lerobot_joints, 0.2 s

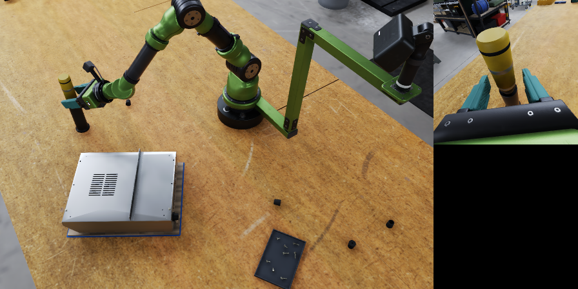R joints -1 32 -17 114 -131 42 -38, 497 -244 146, 56 -72 -40, -79 -61 0, 62. Camera 634 804 997, -36 -55 -75, -83 56 -1
{"j1.pos": -1.1, "j2.pos": 31.7, "j3.pos": -16.9, "j4.pos": 113.8, "j5.pos": -131.1, "j6.pos": 41.8, "j7.pos": -37.9, "grip.pos": 66}

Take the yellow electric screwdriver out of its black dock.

{"j1.pos": -0.6, "j2.pos": 32.4, "j3.pos": -16.9, "j4.pos": 113.1, "j5.pos": -131.6, "j6.pos": 41.4, "j7.pos": -37.4, "grip.pos": 66}
